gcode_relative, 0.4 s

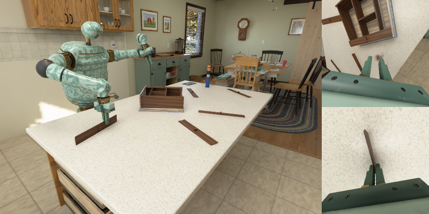R 541 -368 796, 0 -1 -100, 100 -4 0, 5. L 511 265 1056, 37 1 -93, -91 17 -37, 21. Base. Camera 1214 -1100 1240, -38 86 -35, 91 41 0

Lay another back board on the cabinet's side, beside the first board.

T1 G91 G1 X-0.2 Y-0.4 Z7.6 A0.0 B0.0 C0.0 S0.0
T2 G91 G1 X4.5 Y-22.4 Z-6.3 A-3.0 B2.3 C0.5 S20.6
